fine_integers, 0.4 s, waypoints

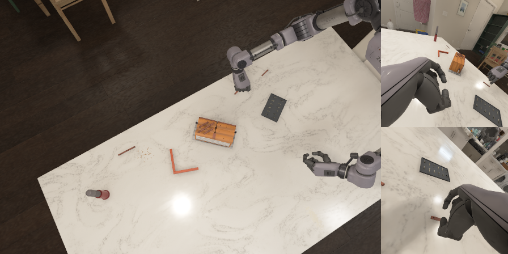R 304 -392 46, 1 -8 -100, -5 100 -8, 10, tips 15 29 108, 22 64 110, 5 43 74, -11 40 66, -27 38 59. L 282 92 209, -15 -75 -64, -99 16 4, 6, tips 16 -31 108, 22 -62 109, 5 -44 74, -11 -40 66, -27 -38 59. Base. Camera 853 24 1358, -14 -25 -96, -87 49 0
30388,-39226,4626,-811,31283,-1187,951,1509,2909,10834,2240,6369,10955,500,4350,7427,-1129,3991,6603,-2703,3753,5914,28247,9215,20940,15538,-17832,6799,617,1570,-3149,10807,2221,-6165,10942,500,-4369,7416,-1132,-4019,6580,-2705,-3761,5924,0,0,0

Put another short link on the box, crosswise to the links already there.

33280,-38856,5032,-824,31428,-317,469,1574,2995,10846,2216,6283,10962,500,4355,7406,-1132,3995,6585,-2704,3754,5974,28284,9222,20937,15538,-17834,6803,629,1580,-3178,10789,2199,-6125,10936,500,-4384,7357,-1134,-4019,6589,-2726,-3766,5880,2,-12,0
